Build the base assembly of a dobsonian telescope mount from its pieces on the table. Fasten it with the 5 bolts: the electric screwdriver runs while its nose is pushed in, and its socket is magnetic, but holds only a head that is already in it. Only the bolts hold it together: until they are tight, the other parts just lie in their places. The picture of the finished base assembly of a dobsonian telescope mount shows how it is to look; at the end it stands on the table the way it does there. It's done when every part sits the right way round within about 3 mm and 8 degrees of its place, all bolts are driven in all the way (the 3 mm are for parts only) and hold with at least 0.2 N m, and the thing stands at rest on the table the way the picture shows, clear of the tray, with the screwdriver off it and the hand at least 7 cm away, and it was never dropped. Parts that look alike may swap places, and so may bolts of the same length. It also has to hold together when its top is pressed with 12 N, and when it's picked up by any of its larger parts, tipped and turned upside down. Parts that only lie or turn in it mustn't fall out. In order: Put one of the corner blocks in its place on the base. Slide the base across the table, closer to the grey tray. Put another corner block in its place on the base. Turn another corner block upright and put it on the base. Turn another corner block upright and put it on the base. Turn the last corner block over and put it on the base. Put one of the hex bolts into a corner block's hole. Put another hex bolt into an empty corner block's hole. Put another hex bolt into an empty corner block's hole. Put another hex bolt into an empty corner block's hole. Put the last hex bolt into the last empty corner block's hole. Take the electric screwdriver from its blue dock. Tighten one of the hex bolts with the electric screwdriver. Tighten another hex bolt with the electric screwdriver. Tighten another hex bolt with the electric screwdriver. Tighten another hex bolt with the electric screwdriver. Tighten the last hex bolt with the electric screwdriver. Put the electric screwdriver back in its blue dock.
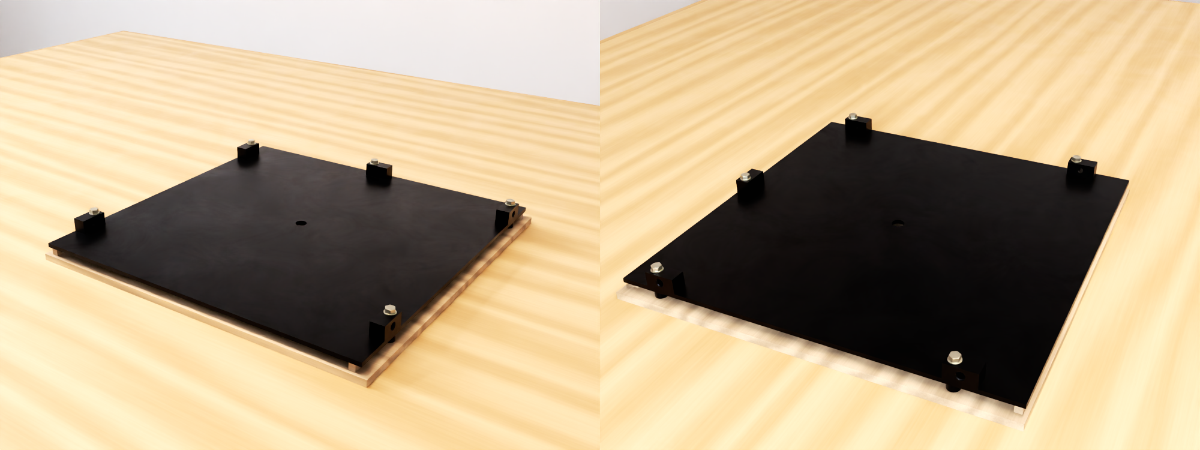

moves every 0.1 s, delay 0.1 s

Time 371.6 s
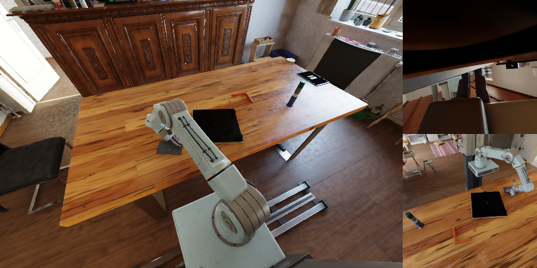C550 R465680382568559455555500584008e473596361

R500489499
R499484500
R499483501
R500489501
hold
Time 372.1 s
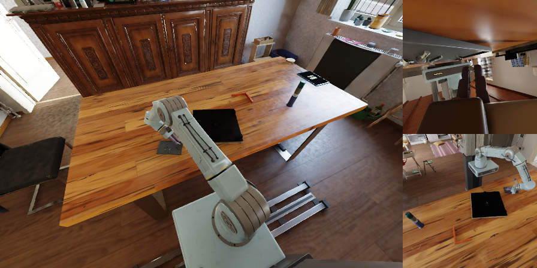C550 R465674382568559455555500584008e473591360

R500500500
hold
hold
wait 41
R501497503501500502500
R504491508503500505500
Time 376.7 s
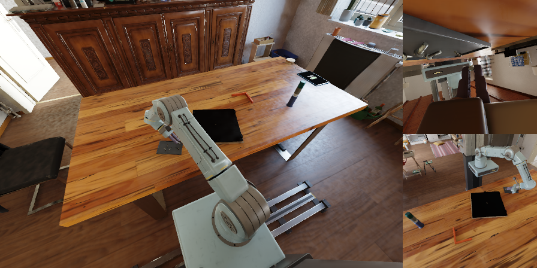C550 R465673383567559456555500584008e473590360

R506488515505501508500
R508490521508501512500
R509492526509501514500
R510493527510502515500
R509494529510502516500
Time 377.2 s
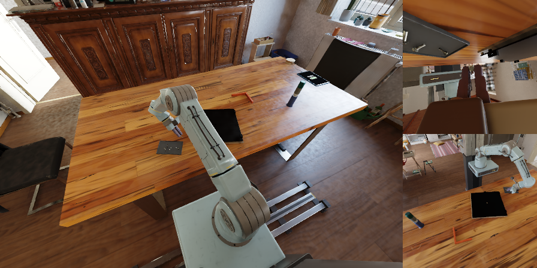C550 R469668393554576463556500583008e482581362

R508496529510501515500
R508497529510501515500
R509497529510501515500
R510497529510501515500
R508498529511501515500
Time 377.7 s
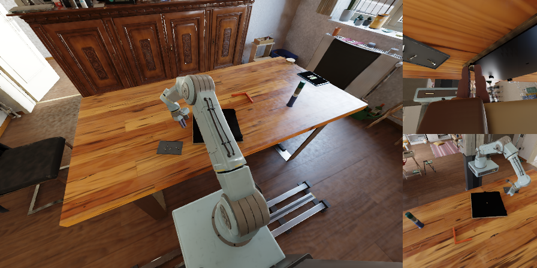C550 R474666409529593478558501582008e497572365

R508498529511502515500
R508498528510502515500
R509498528510501515500
R509498529510501515500
R509499530511501515500e534502508
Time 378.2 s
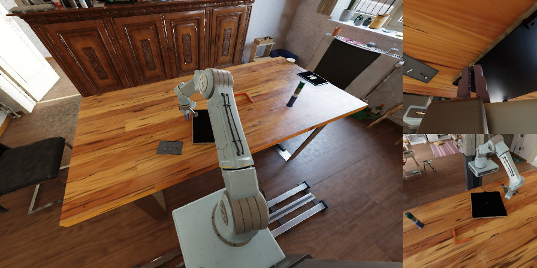C550 R479665424502600497559501580008e513569368

R509500529511501515500
R509501529511501515500
R509502530511501515500
R509504528510501514500
R509506527510501514500
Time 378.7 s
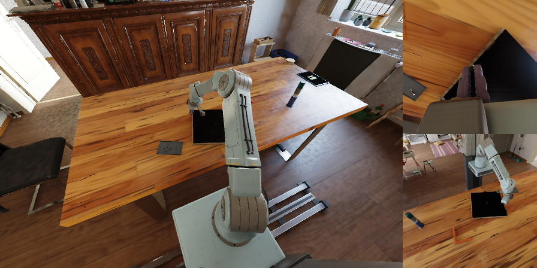C550 R484666440475595517561501580008e530572372

R508508522509501512500
R506509516506501509500
R503507509503500505500
R501505503501500502500
hold
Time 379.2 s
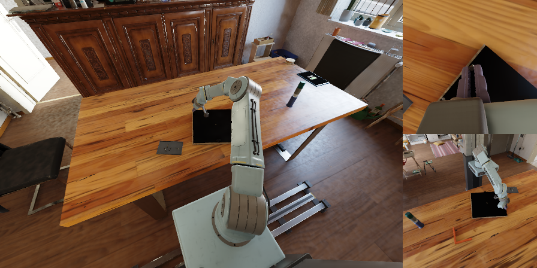C550 R487669449461587528561502579008e542581375

hold
hold
R500500500
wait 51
R500501500
R500503501
R500504501
R500505501
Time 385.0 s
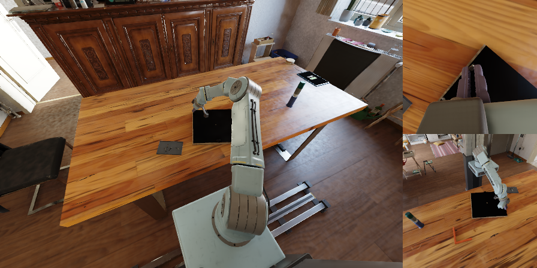C550 R487670449461587528561502579008e543582375

R500504501
R500504500
R500503500
R500503500
R500503500
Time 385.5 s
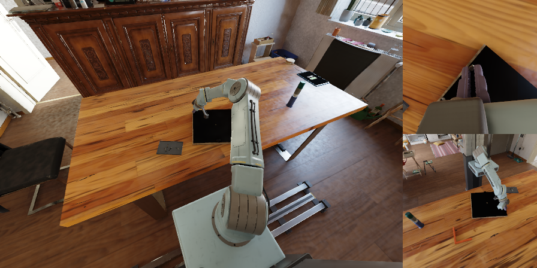C550 R487672449461587528561502579008e542584376

R500504499
R500505499
R500505500
R500505500
R500505500
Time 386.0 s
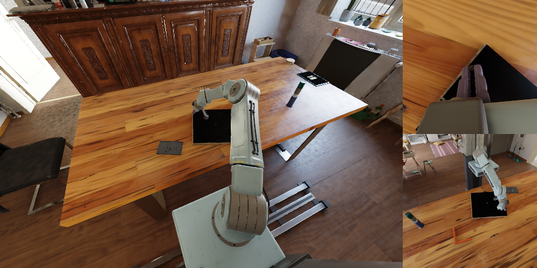C550 R487674449461587528561502579008e542585376

hold
R500501500
hold
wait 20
R500500500500500500515
R500500500500500500504
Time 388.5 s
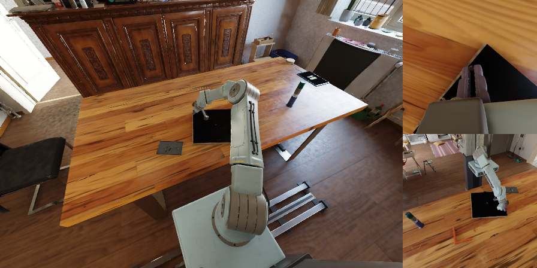C550 R487675449461587529561502579008e542586376

R500500500500500500507
R499499500
R499498499
R499495499
R499492499
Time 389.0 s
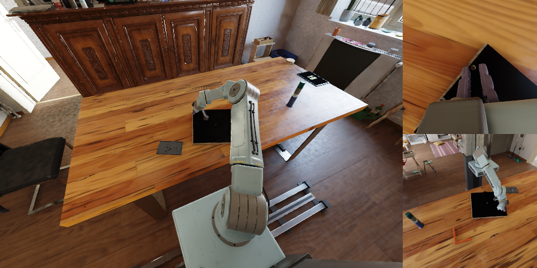C550 R487675449461587529561502579016e542585376

R500489499
R500486499
R501488499
hold
hold
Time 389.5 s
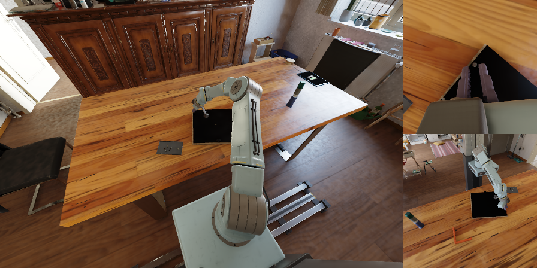C550 R487669448461587529561502579016e543581375

hold
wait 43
R498495496499497498500
R496489490497494496500
R493487482496490493500
R491491476495487491500
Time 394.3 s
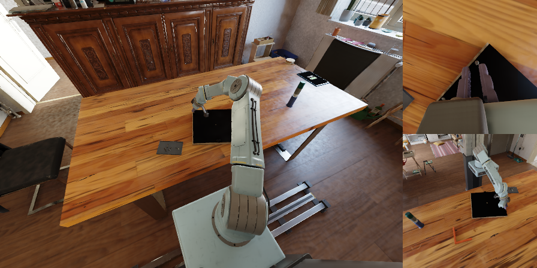C550 R486667446462589525558502582016e542579374

R490494474494486489500
R490496474494485489503
R490497474495485489503
R491498475496485488494
R491499475497485488500
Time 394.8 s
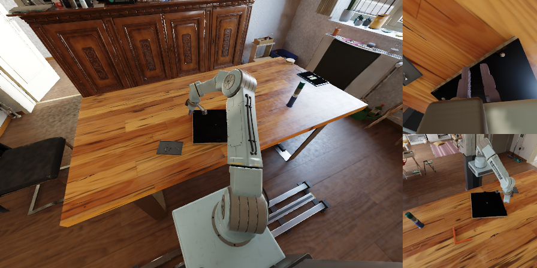C550 R481664433475597508535501594019e533572371

R490499474497485488500
R491499474498485488500
R490499474499485487500
R490499475499485487500
R490499475500485488500
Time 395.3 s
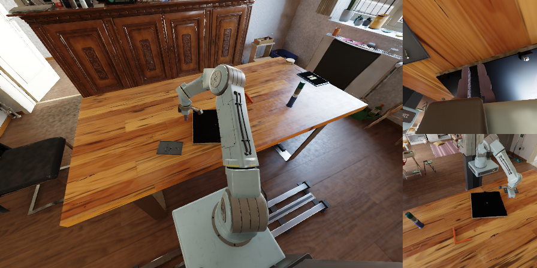C550 R476663419497600500508501600013e521566368

R490501474501485488500
R490501476501485488500e476493490
R490501476502485488500
R490501476503485488500
R489502477504485488500
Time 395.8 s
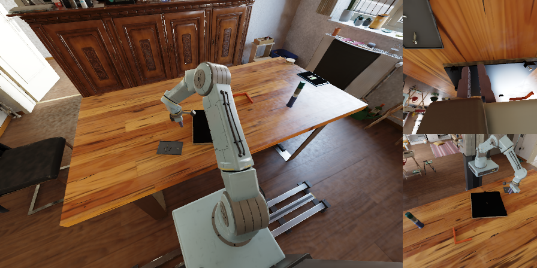C550 R470663405519598503480501598013e507561362

R489503477504485488500
R490502477505485489500
R490500478505485489500
R490501479506485489500
R489502478507485490500
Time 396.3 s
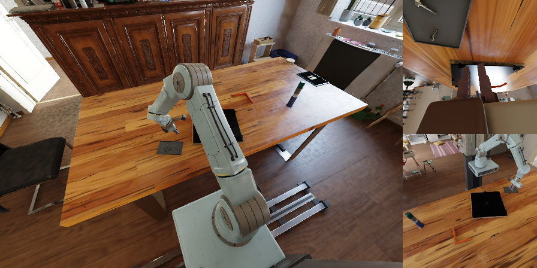C550 R464664393537591519453500588013e492557353

R489501478507485490500
R489502478508485490500
R489503478508485491500e475501480
R489504477509485492500
R489505477509485492500
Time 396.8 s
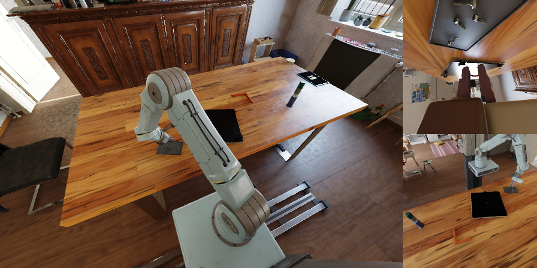C550 R459665381544579543430500571013e477556342

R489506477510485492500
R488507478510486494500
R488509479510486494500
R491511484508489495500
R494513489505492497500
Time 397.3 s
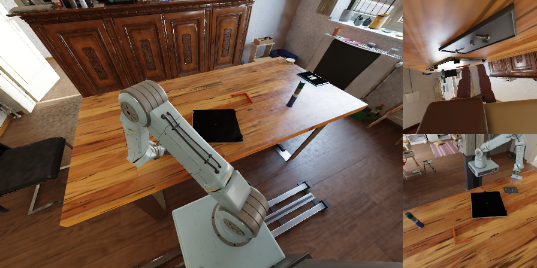C550 R452669369538563567413500550013e461560329

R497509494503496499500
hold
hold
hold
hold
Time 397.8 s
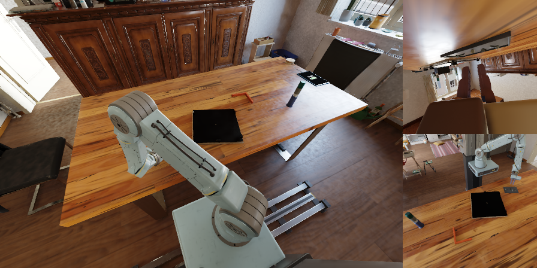C550 R451672366535559573410500543013e456564326

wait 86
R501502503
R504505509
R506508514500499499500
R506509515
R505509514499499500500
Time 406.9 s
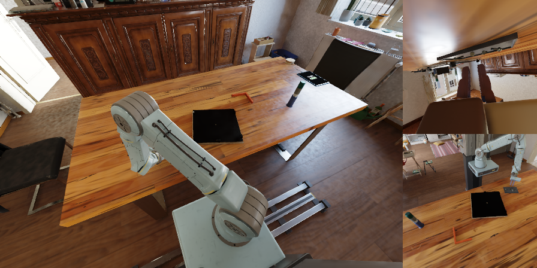C550 R452675371535558573410500543013e456566328

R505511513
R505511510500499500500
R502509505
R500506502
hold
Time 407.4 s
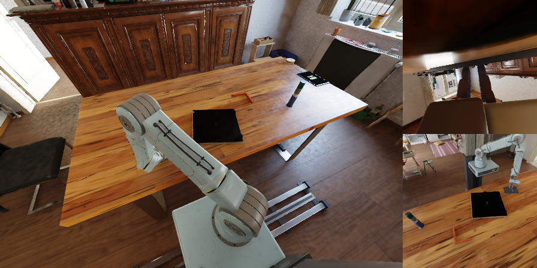C550 R454680376534559573409501541013e456570332

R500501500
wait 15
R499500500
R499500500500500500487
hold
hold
